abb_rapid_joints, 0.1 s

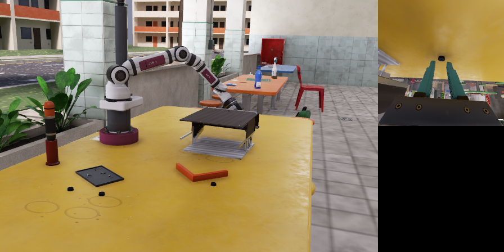R joints -46 67 66 -73 45 91, 516 339 788, 65 -11 -75, 16 99 0, 27. Camera 773 -1317 1193, -31 92 -23, 94 33 3
MoveAbsJ [-45.6,66.9,66.1,-72.9,44.5,90.5], vmax, fine, tool0;
g_MoveTo 27.0;

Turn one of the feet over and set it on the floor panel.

MoveAbsJ [-45.6,68.1,65.6,-73.6,44.1,91.6], vmax, fine, tool0;
